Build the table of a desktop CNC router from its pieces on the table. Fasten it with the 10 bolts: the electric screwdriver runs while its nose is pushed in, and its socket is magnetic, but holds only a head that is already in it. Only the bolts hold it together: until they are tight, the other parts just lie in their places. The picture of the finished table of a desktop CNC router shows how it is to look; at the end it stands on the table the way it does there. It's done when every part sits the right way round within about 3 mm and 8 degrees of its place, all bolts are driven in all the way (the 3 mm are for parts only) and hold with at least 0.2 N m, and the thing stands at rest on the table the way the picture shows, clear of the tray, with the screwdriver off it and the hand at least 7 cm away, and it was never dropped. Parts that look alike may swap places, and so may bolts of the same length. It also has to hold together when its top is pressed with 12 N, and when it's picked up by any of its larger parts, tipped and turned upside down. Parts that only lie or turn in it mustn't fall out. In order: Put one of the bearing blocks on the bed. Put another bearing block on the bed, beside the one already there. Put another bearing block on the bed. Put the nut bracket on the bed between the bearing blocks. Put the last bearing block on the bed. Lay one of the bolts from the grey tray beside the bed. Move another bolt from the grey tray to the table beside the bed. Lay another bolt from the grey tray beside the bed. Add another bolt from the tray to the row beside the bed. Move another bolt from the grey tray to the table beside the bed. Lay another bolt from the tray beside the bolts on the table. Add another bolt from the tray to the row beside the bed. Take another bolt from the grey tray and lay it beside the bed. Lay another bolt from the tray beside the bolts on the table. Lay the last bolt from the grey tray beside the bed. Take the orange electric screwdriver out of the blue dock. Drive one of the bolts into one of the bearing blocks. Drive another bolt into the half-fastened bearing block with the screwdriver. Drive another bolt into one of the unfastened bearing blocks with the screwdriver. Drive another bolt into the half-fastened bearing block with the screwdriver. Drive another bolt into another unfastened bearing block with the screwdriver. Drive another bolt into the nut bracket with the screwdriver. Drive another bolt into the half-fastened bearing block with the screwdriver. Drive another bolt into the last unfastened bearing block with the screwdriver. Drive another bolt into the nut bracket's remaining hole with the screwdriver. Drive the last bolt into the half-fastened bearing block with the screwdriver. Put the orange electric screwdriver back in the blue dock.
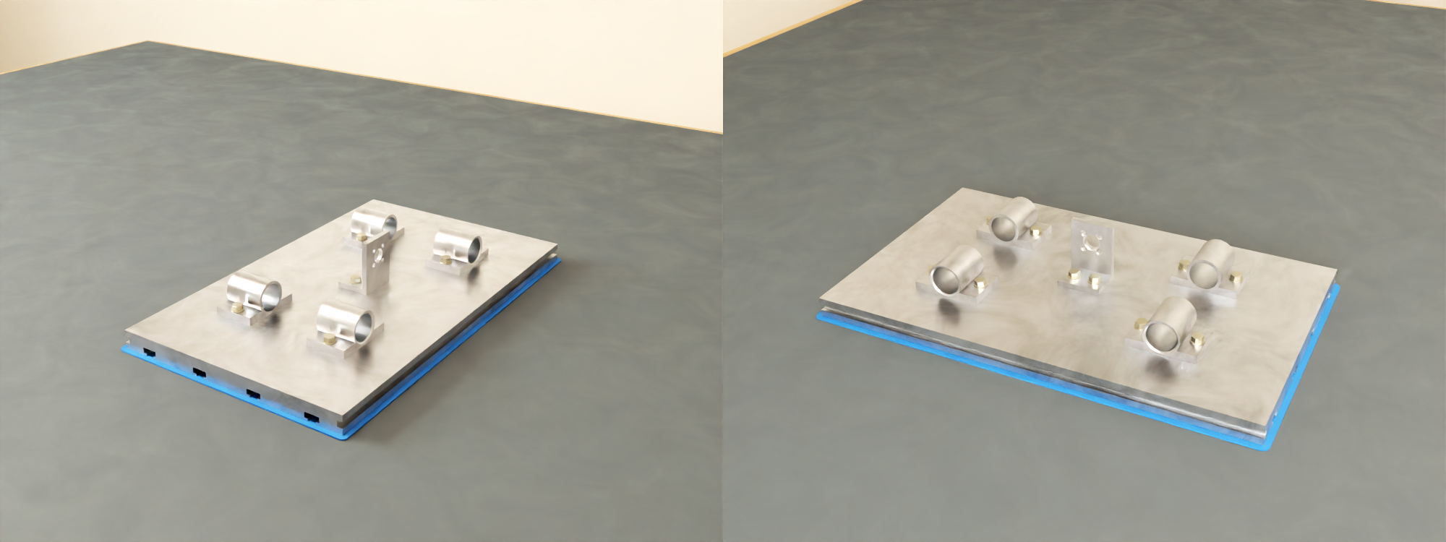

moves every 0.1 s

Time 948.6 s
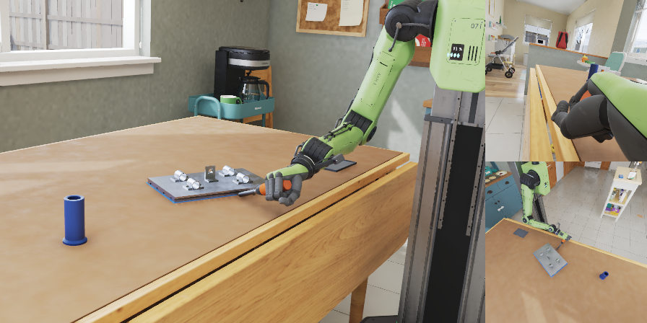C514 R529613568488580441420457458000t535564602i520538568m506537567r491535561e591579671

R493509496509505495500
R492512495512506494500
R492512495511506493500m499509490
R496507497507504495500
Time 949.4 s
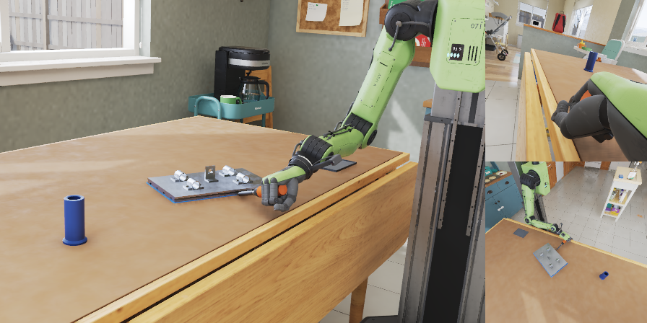C514 R528615568489585448417464458000t535564602i520538568m505537567r491535561e590580666

R509489507487494506500r499507493
R507493505491495504500
R505497504495497502500
R504499503497498501500
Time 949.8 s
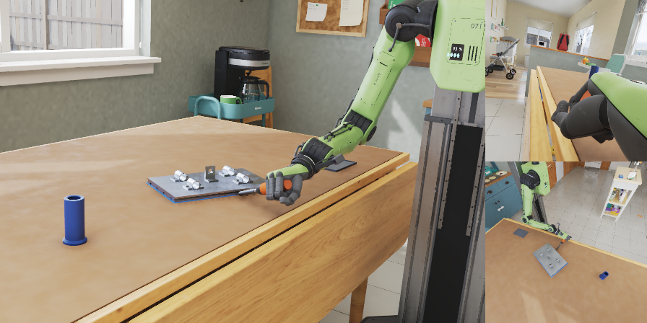C514 R530612569488578439421455458000t535564602i520538568m505537567r491534561e591579672

R502499502i501509489r499508494
R501500501500500499500
R500500501500501498500
R501499500
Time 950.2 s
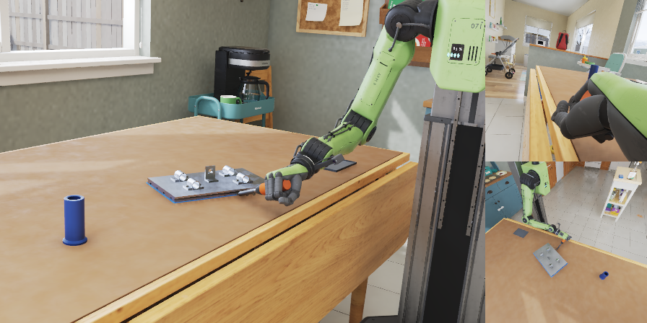C514 R529612568488579440420456459000t535564602i520538568m505537567r490534561e591579671

R503499500m501509491
R506497498
R507496496500500500500
R508494495
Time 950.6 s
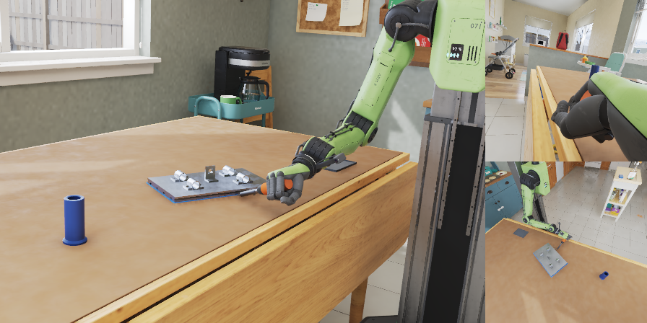C514 R530611567488579440420457459000t535564602i520538568m506537567r490534561e592580670

R507492496500500500500m500509490
R508491498500499500500
R508491500
R508490502
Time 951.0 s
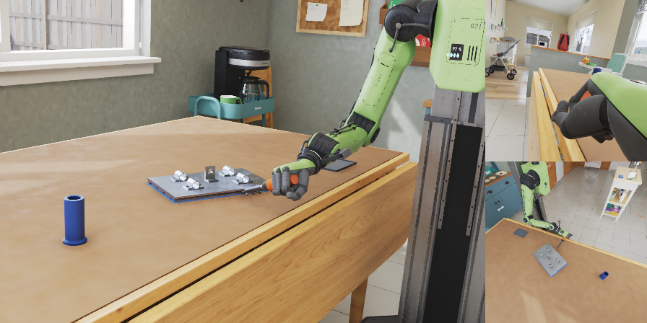C514 R534608566489578439420456458000t535564602i520538568m506537567r490534561e594580671

R507491503
R505494502
hold
hold
R500500500501500500500
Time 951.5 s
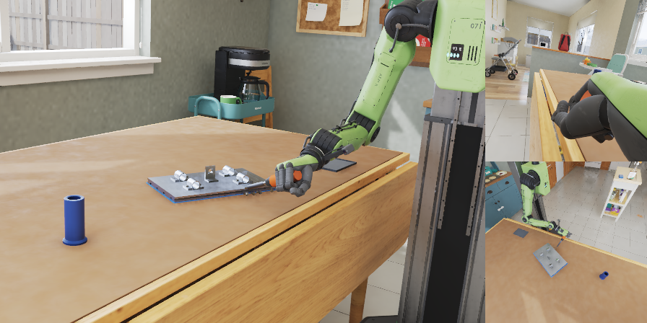C514 R535606567490579439420457458000t535564602i520538568m506537567r490534561e594579672

hold
hold
hold
hold
Rm499509490
hold
hold
Rm500509490
hold
Rr500508494
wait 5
Rm501509490
hold
hold
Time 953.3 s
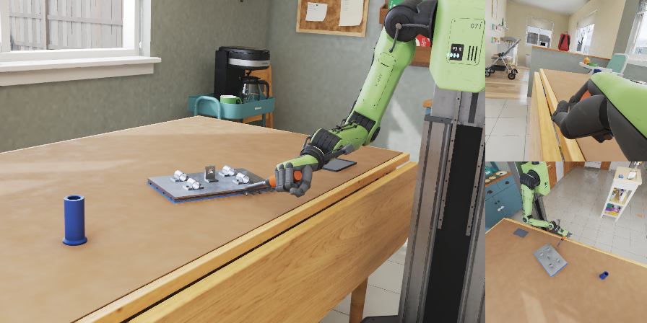C514 R535606567490579439420457458000t535564602i520538568m506537567r491535561e594579672

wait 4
Rr499508493
R501499495499499503500m500509489
R501498489497497505500
R499495487495497507500
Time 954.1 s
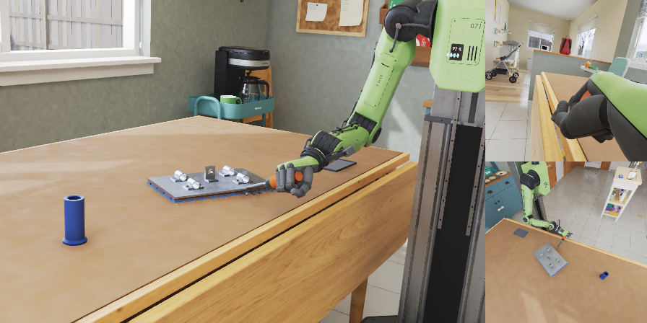C514 R535606566489577438422454457000t535564602i520538568m506537567r491534561e595580670

R495492489493497508500
R487485495490496507500m499509490
R480479503487495506500
R474472512485494503500
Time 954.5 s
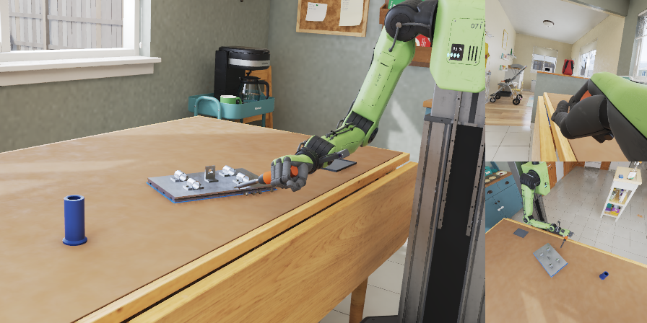C514 R530599562485565425430440462000t535564602i520538568m505537567r491534561e590579671

R471468518485492499500
R473466520487491495500
R477467520489490493500m500509490
R480467519491489491500
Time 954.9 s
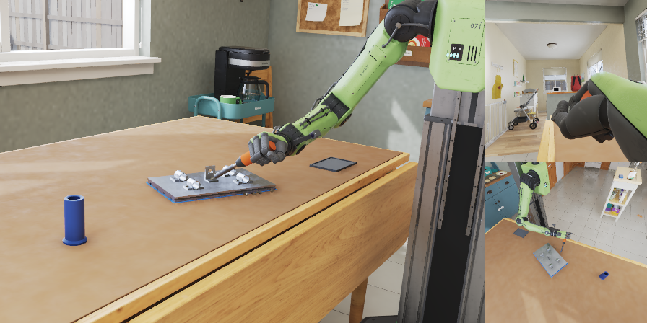C514 R519585569500549413431437465000t535564602i520538568m505537567r491534561e572567682

R481467519493489489500
R483469518495489487500
R485472517496489486500m501509490
R487474516497490485500
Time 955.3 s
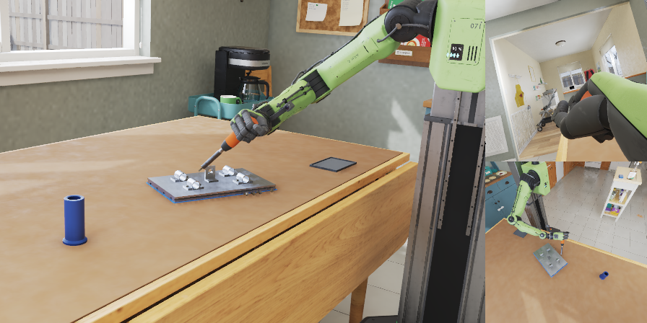C514 R512571577524539411426448457000t535564602i520538568m505537567r491534561e557550688

R488476516499490485500
R488478517500491485500
R487480518500492484500
R487483519499493483500
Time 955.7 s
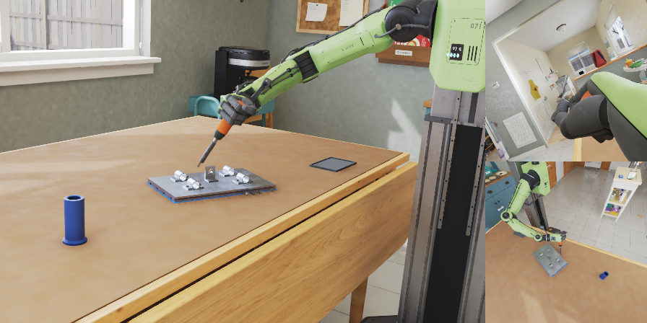C514 R507562584544530416422466447000t535564602i520538568m506537567r491534561e549536691

R487485520499493483500
R487488523499494484500m500509490
R486492526499495485500
R487497528499497486500
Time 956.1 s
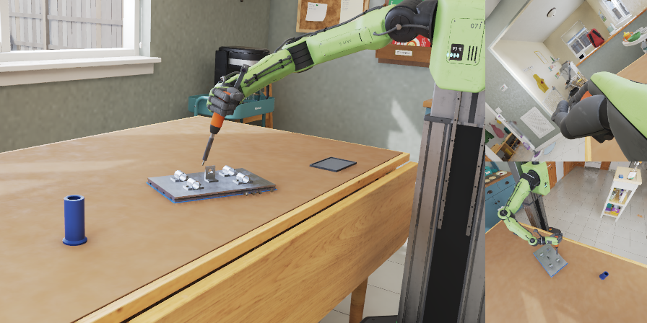C514 R502557593556518419421483441000t535564602i520538568m506537567r491534561e545530691

R489501528498498487500
R492504527497498488500r499508494
R495507525496499490500
R498509522496500492500
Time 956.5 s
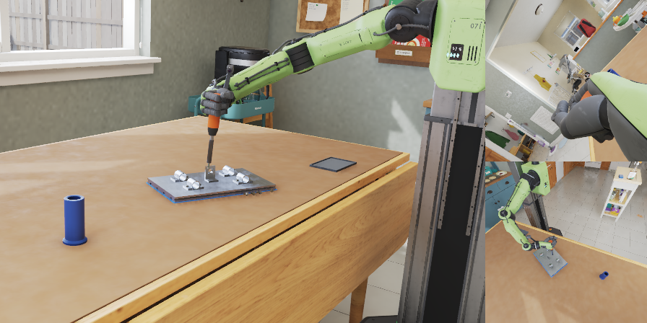C514 R497557606561502421421498439000t535564602i520538568m506537567r490534561e546532691

R499509519497500494500
R501506511
R501502504
hold
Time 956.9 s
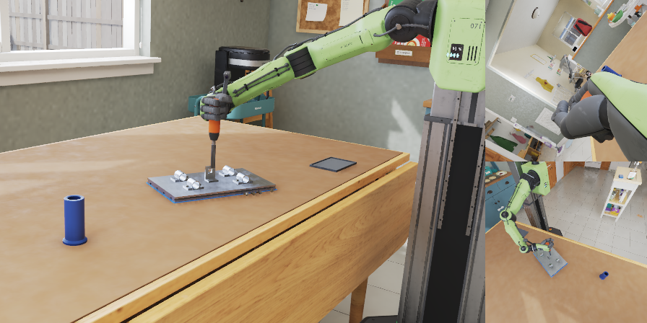C514 R497560611561496421421501439000t535564602i520538568m506537567r490534561e547535691

hold
R501499499500500500500
hold
hold
R500499500
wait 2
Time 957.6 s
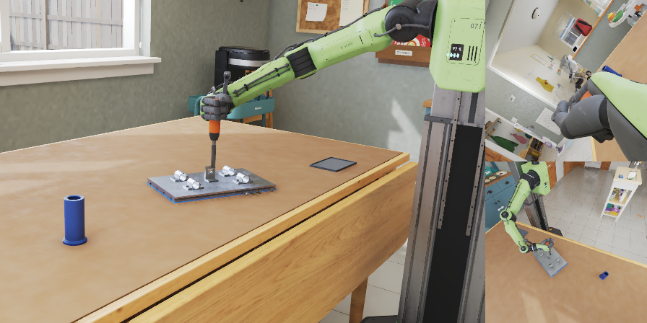C514 R497560611561496421421501439000t535564602i520538568m506537567r490534561e548535691

R500500500
R497502502500502501500
R495505505500503501500
R495507505501503500500
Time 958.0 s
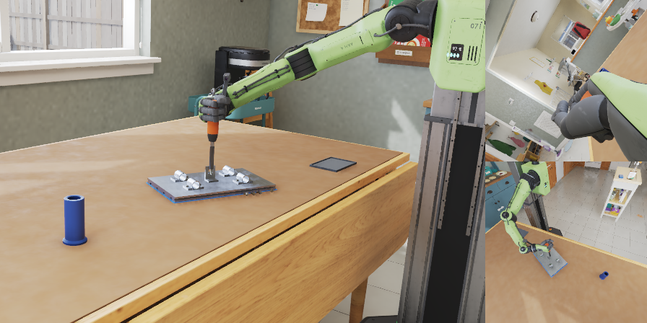C514 R495562612559496419419500441000t535564602i520538568m506537567r490534561e548536690

R495507504501503500500
R497505502500503500500
R498504500500502501500
R499503499r500508493
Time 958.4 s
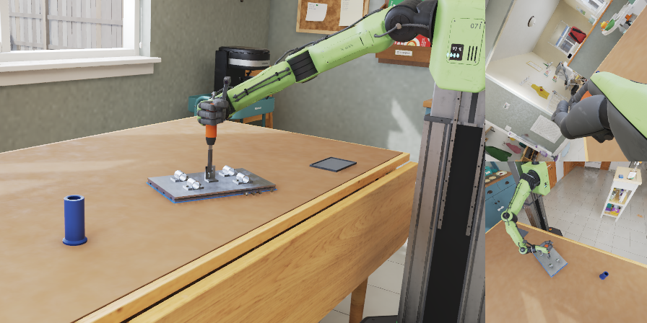C514 R494564613556496417417500444000t535564602i520538568m506537567r490534561e549538690

R500503500501501500500
R500502500
R500502499m499509491
hold
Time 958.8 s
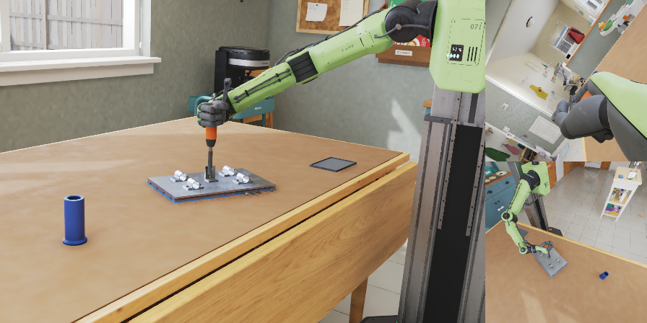C514 R494565613555496416416501445000t535564602i520538568m505537567r491534561e549538690

hold
R500498500500501501500
Rm500509490r499508494
hold
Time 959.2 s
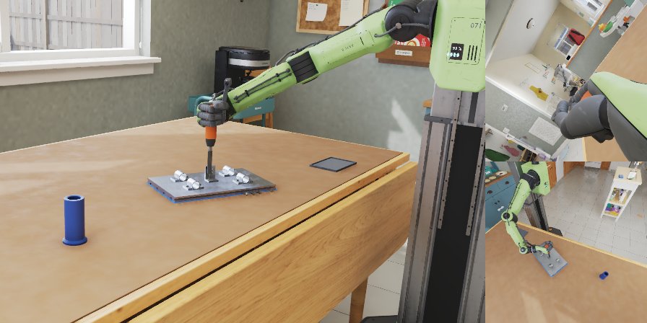C514 R494565613554496416416500446000t535564602i520538568m505537567r491534561e549538690

hold
R500500500m501509490
hold
hold
hold
hold
hold
hold
R500500500
hold
Rm500509490
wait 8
R501501499
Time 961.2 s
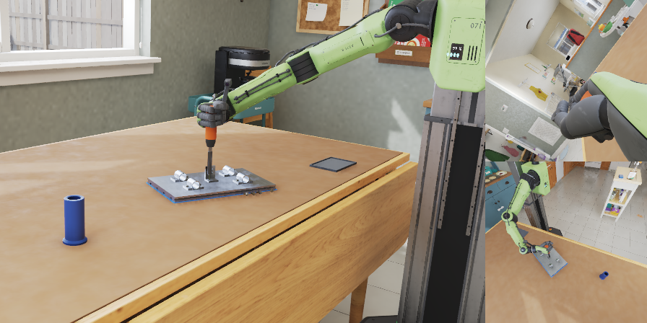C514 R494565613554496416416500446000t535564602i520538568m506537567r490534561e549539690

R502503499501500500500
R502503499
R501502499
R500502500500500499500
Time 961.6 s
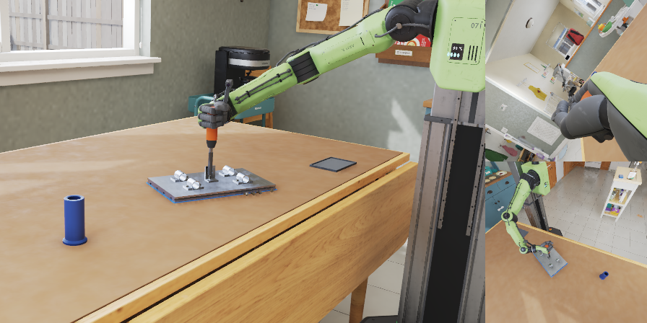C514 R494566613554497416416500446000t535564602i520538568m506537567r490535561e549539690

hold
hold
hold
Rr500507493
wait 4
R499501500
R498500500
hold
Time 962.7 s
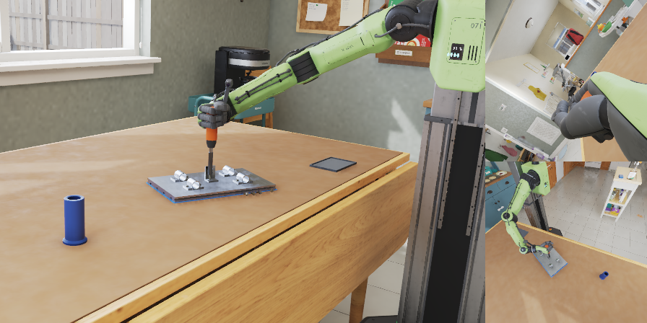C514 R494566613554497416416501446000t535564602i520538568m506537567r491534561e549539690

R498500500
Rm500509489
R499499500
R500499501501501500500
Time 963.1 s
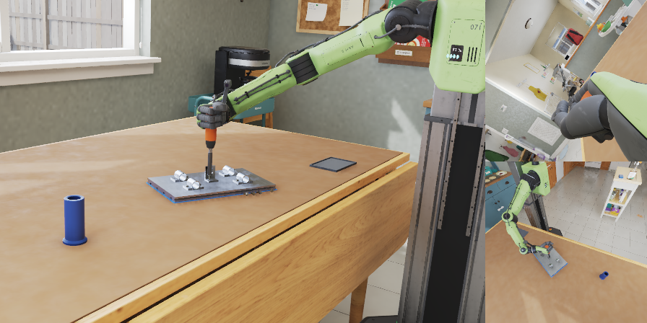C514 R493566613553496416416501446000t535564602i520538568m505537567r491534561e549539690

R500499501
R500500500r499508494
R500501499
hold
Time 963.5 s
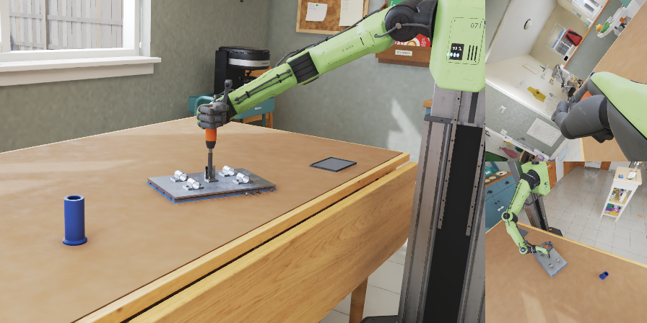C514 R493566613553496415415501447000t535564602i520538568m505537567r491534561e550539690

R500500499m500509490
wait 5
R500501500
R500502499
R500503499500501500500
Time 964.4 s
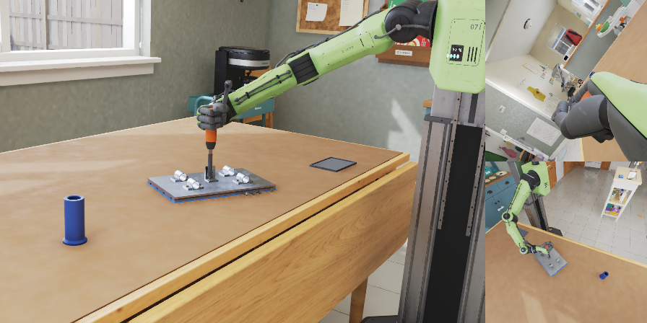C514 R493567613553496415415501447000t535564602i520538568m505537567r490534561e549540690

R501503499500502500500
R501503499
R502503498501501501500
R502504498
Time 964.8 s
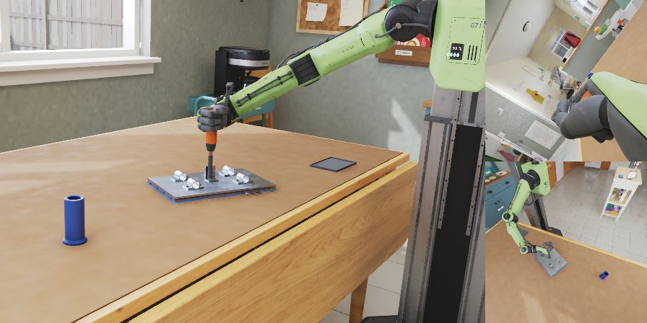C514 R494568612551497414414501449000t535564602i520538568m505537567r490534561e550540690

R501504498500501499500
R500505499
R499505500499501499500
hold
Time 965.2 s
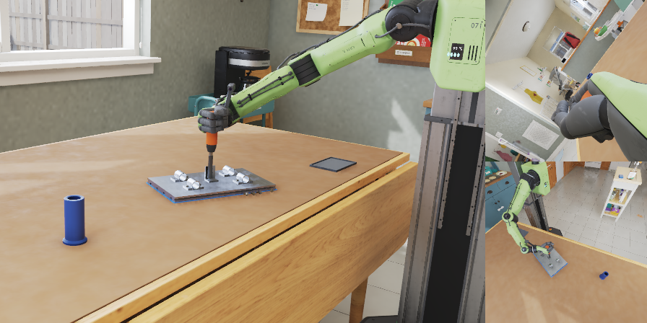C514 R494569612550498414414500450000t535564602i520538568m505537567r491534561e551541690

R500504500
hold
hold
R499503500m500509491
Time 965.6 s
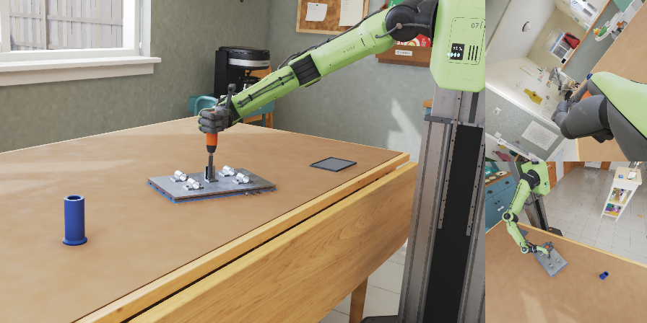C514 R494569612550498413413500450000t535564602i520538568m505537567r491534561e551541690

hold
R499503500499501498500
hold
R500503501
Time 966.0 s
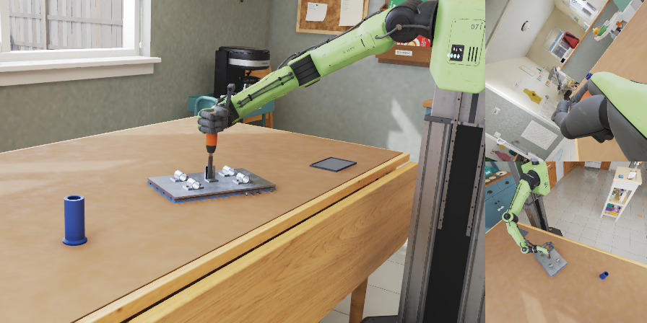C514 R494570611550499413413501450000t535564602i520538568m505537567r491534561e550541690

hold
R500504501
hold
Rm500509490
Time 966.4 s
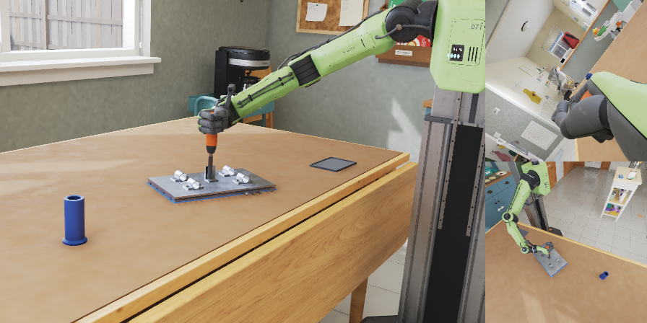C514 R494570612550499413413500450000t535564602i520538568m505537567r491534561e551541690

hold
hold
R500504501
R500504501498501498500
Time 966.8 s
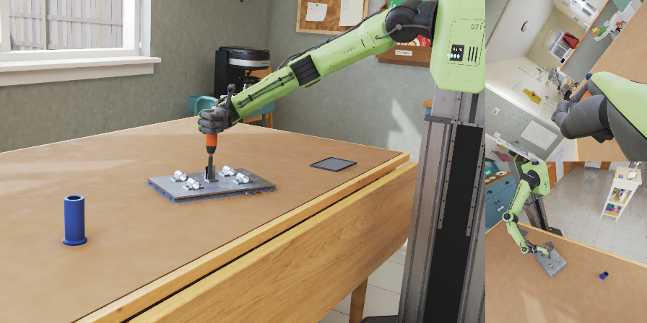C514 R494570612550499413413500450000t535564602i520538568m505537567r491534561e551541690

hold
R499503500
hold
hold
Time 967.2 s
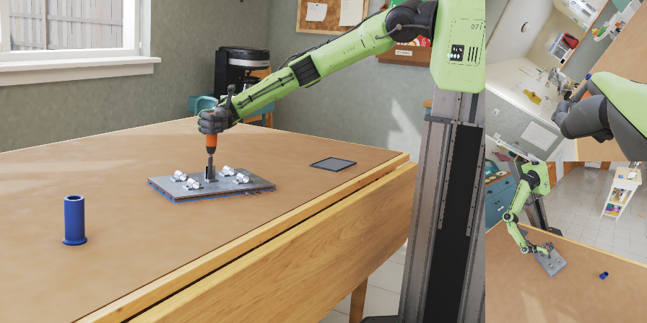C514 R494570612549498413413500451000t535564602i520538568m505537567r491534561e551541690

R500504500
R500504500499501499500
hold
R500503501498501498500
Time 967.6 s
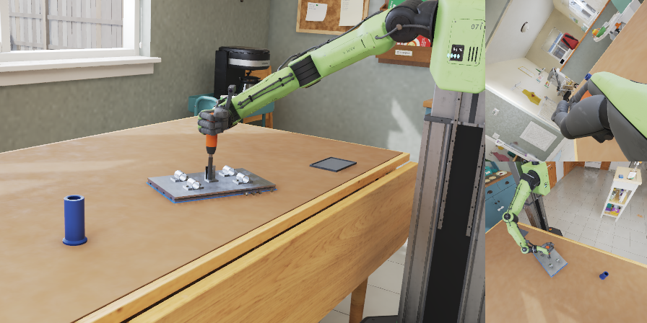C514 R494570611549499413413500451000t535564602i520538568m505537567r491534561e551541690

hold
hold
hold
R500503500
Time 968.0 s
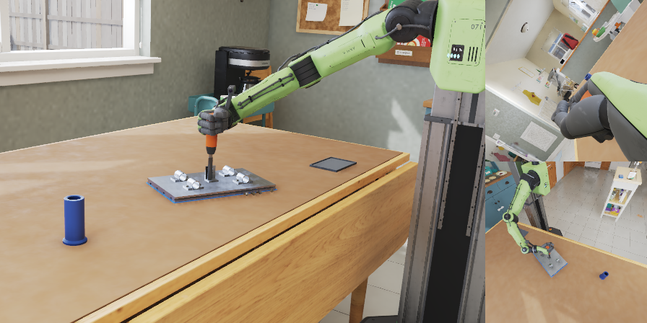C514 R494571612549498413413500451000t535564602i520538568m505537567r491534561e551542690

hold
hold
hold
hold
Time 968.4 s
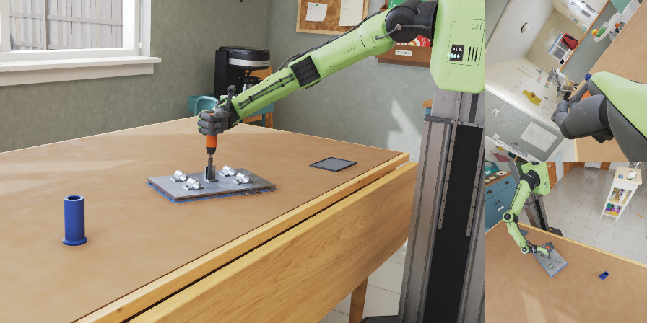C514 R493571611549498413413500451000t535564602i520538567m505537567r491534561e551542690

Ri502509490
hold
hold
hold
